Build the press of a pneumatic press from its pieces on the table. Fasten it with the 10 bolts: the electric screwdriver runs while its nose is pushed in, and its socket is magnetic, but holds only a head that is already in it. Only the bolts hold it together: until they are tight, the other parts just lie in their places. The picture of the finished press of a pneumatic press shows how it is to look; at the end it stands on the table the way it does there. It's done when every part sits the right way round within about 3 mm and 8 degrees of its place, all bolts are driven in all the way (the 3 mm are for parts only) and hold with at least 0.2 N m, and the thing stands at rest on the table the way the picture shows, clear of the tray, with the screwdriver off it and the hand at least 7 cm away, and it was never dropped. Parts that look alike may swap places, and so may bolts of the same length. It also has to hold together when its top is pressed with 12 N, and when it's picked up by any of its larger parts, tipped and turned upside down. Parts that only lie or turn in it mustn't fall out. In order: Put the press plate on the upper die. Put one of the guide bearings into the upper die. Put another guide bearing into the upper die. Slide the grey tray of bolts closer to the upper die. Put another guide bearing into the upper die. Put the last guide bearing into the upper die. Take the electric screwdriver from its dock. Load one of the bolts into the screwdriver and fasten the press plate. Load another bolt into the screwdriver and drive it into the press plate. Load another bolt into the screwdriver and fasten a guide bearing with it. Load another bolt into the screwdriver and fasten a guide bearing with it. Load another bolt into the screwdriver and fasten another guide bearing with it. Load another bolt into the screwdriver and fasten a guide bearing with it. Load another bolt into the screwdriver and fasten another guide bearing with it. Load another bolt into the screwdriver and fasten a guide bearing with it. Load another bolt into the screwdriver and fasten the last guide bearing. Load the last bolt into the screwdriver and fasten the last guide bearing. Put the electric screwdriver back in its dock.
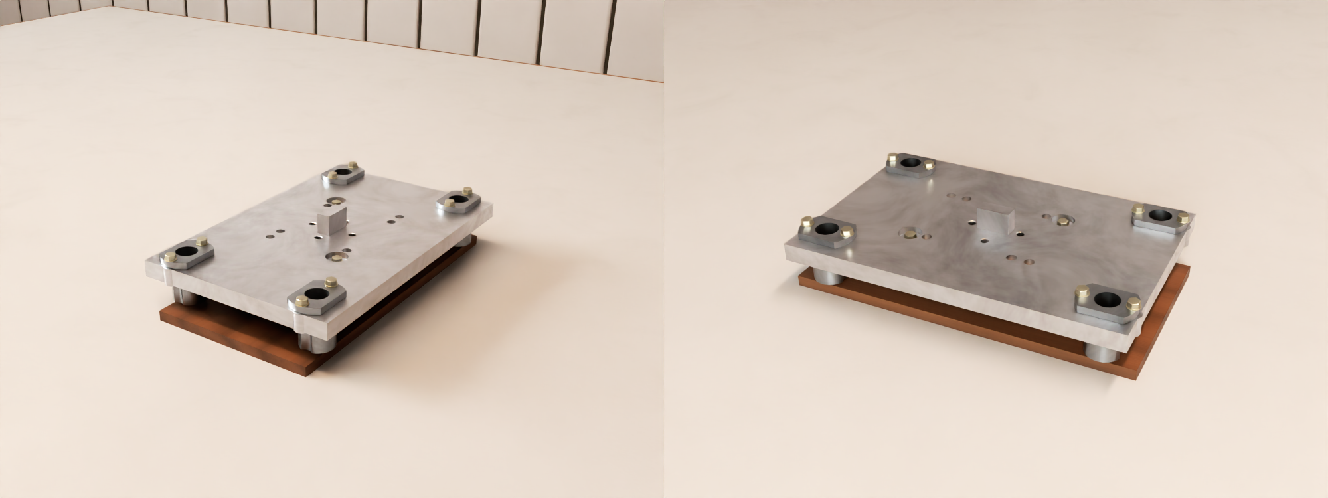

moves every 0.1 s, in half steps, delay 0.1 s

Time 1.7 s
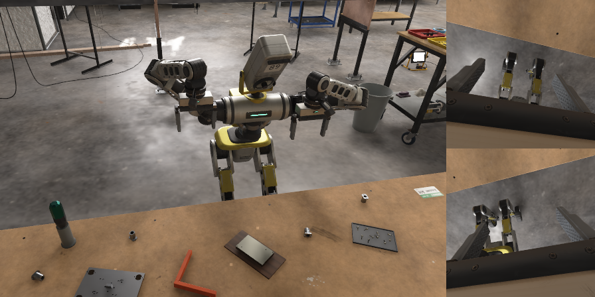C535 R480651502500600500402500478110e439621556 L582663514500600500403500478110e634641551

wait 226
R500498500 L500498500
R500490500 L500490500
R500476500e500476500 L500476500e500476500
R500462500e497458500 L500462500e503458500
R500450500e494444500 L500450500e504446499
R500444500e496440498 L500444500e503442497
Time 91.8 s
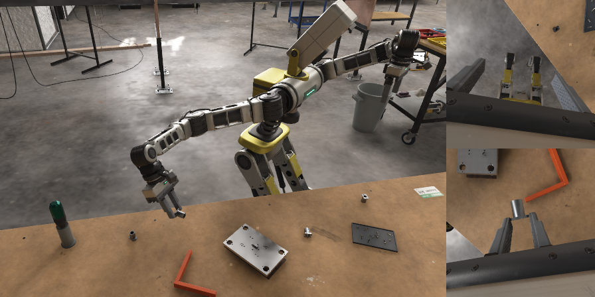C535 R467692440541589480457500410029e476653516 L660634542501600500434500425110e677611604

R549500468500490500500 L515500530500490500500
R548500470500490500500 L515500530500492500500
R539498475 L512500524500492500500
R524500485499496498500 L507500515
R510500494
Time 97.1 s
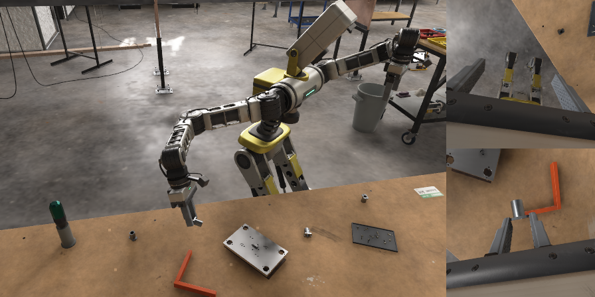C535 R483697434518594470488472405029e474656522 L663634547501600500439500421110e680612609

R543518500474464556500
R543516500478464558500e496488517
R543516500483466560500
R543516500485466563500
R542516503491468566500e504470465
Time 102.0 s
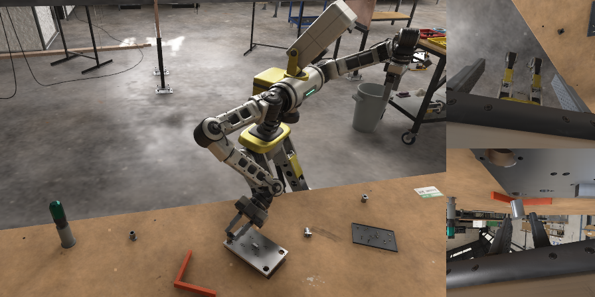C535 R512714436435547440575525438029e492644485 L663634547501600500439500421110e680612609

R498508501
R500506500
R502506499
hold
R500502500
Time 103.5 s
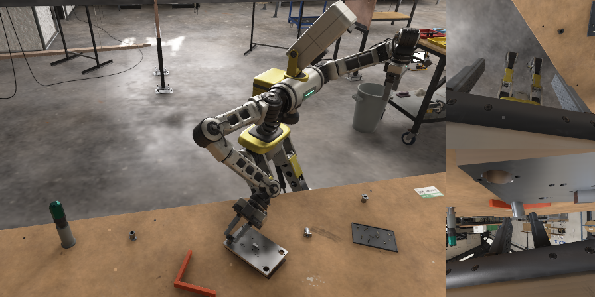C535 R511716436439548437576514437029e491645487 L663634547501600500439500421110e680612609

R498502501490498488500
R497502503491498489500
R498502501495500494500
hold
hold
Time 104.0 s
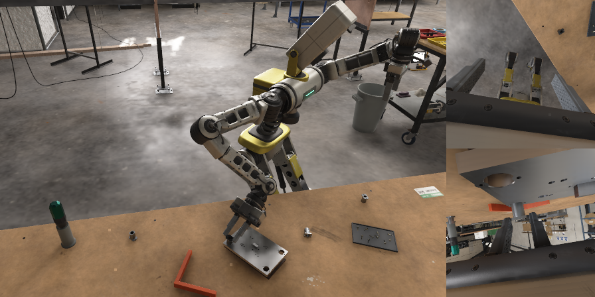C535 R511717437443549434577504436029e489644489 L663634547501600500439500421110e680612609

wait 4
R500502500499500498500
R498504501496500495500
R498508501496500495500
R498512501497500497500
R500514500
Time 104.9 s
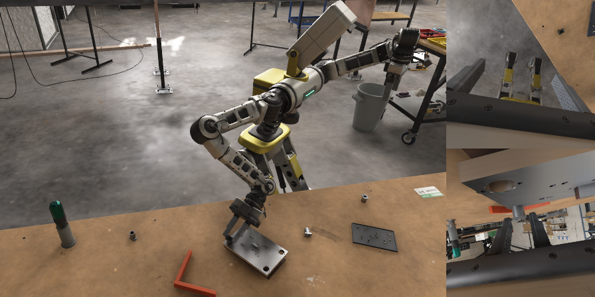C535 R511718437444549433577501436029e489644489 L663634547501600500439500421110e680612609

R498514501
R498512501e511496488
hold
hold
hold
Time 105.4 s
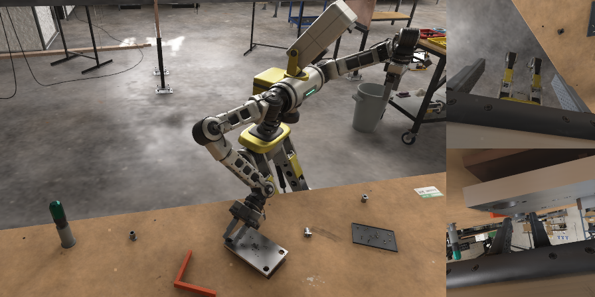C535 R511721437444549433577500437029e491644487 L663634547501600500439500421110e680612609

hold
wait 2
R500500500500500500514
R500500500500500500511
hold
hold
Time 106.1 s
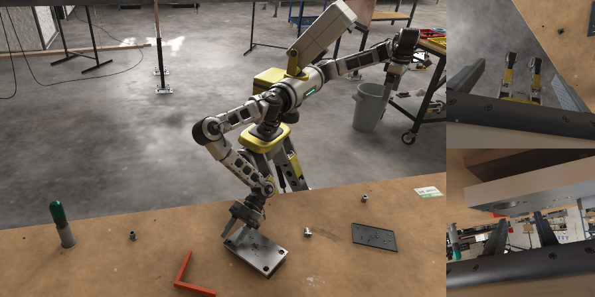C535 R510721437444549433577500436040e491644487 L663634547501600500439500421110e680612609

hold
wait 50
R503488503
R505472506
R511462509503500500500
R519462510507500499504
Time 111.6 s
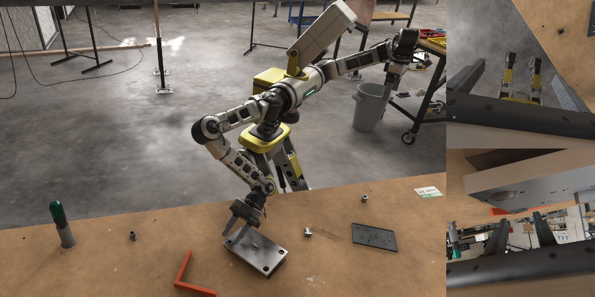C535 R511717438444549433577501436040e489642489 L663634547501600500439500421110e680612609

R534468513520498496500
R549476514532496494500
R567486514545496491500
R585498514558494487500
R595504516564490482500
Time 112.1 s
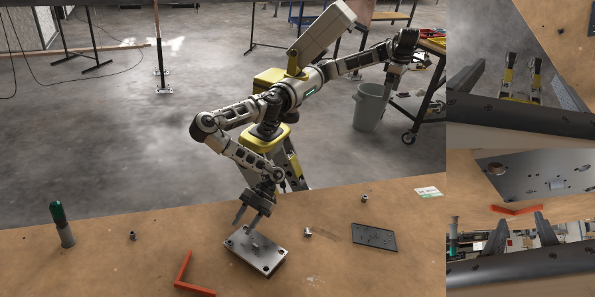C535 R524710441450569448579513441044e490643488 L663634547501600500439500421110e680612609

R599508521566488478506
R600512522564486477500
R602512521563484475497
R602514518561484469500
R602516518558484466500
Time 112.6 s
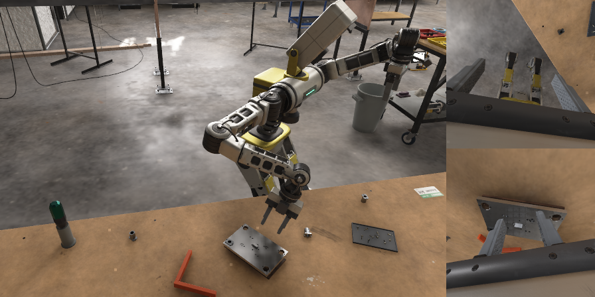C535 R551713446471595493590525464047e503645476 L663634547501600500439500421110e680612609

R595516519555484466500
R588516517548484467500
R574514513538488470500
R557510512529490475500
R542508509521494482500e531502487
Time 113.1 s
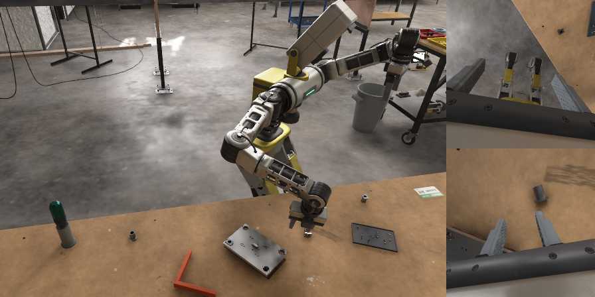C535 R574717450497594533598508485047e517648468 L663634547501600500439500421110e680612609

R531506505515496487500
R521504503511496491500
R514504504508496494500
R510502502505498496500
hold
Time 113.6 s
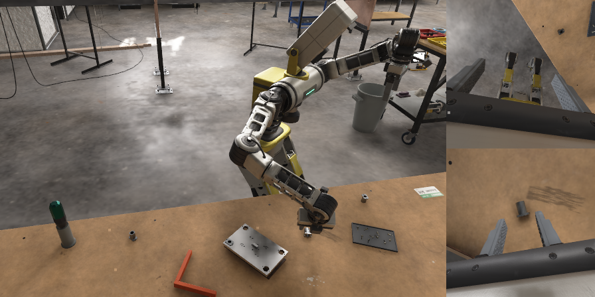C535 R581718452505590544599500490047e522648466 L663634547501600500439500421110e680611609

hold
hold
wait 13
R500502500500500500496
R498518501500496500500
R498534501500492500497
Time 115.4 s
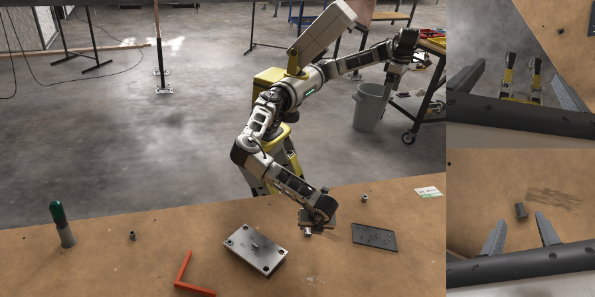C535 R581718452505589545599499490043e522649466 L663634547501600500439500421110e680611609

R498540501500492500500
R500538503500494500500
R500532500500496500500
R500524500
R500518500
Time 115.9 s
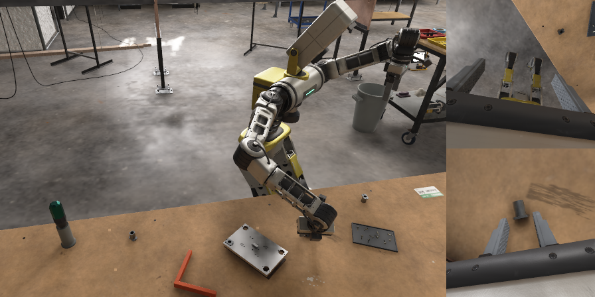C535 R581728452502589545600500496040e525652466 L663634547501600500439500421110e680611609

R500512500
R503506500
hold
R500502500
R500502500500500500460
hold
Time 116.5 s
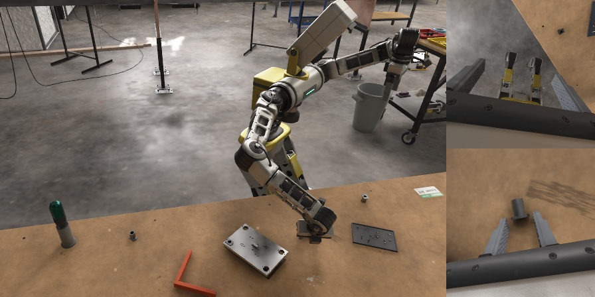C535 R581730452502589545600500496040e526652465 L663634547501600500439500421110e680611609

hold
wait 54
R500500500
R499484498
R496468498497502503500
R491456492490504506500
